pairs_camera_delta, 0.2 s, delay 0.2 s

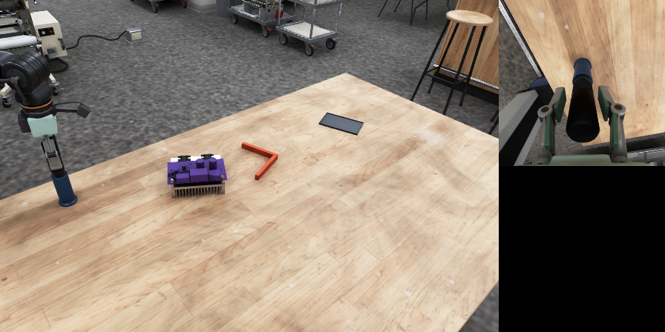R -489 -22 940, -6 79 61, 42 57 -70, 48. Base. Camera 723, 4 -79 -61

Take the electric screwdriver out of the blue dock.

position x=+0 y=+1 z=+1 rotation rx=+0.0 ry=+0.1 rz=+0.0 grip=-33 | base forward=+0 left=+0 turn_left=+0.0
